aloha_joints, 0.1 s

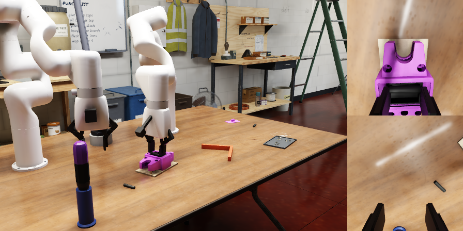R joints 20 -16 -3 147 -1 48 -133, 401 -225 150, 0 0 -100, 48 88 0, 56. L joints 94 22 -54 126 28 47 -52, 403 16 81, -5 -1 -100, -96 -27 5, 42. Camera 1303 -649 472, -75 62 -24, 64 77 -2
[1.637, 0.380, -0.941, 2.192, 0.489, 0.813, -0.915, 0.47, 0.347, -0.271, -0.047, 2.564, -0.018, 0.845, -2.324, 0.63]

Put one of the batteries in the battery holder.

[1.676, 0.374, -0.960, 2.223, 0.463, 0.757, -0.876, 0.36, 0.347, -0.271, -0.048, 2.564, -0.018, 0.845, -2.324, 0.63]
